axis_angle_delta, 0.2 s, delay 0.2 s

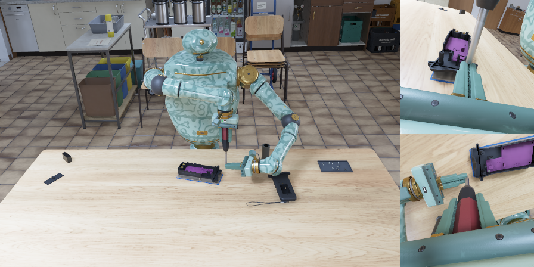R 433 126 215, -3 1 -100, -20 -98 0, 30. L 433 137 68, -26 -95 -16, -97 26 0, 2. Base. Camera 1936 128 1078, -87 -7 -48, -6 100 -4

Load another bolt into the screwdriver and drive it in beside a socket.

right position: 0.0 0.0 -0.1; rotation: -0.56 -0.81 -0.19 0.2; gripper: 0.0
left position: 0.0 -0.1 0.1; gripper: 1.5
base: 0.0 0.0 0.0
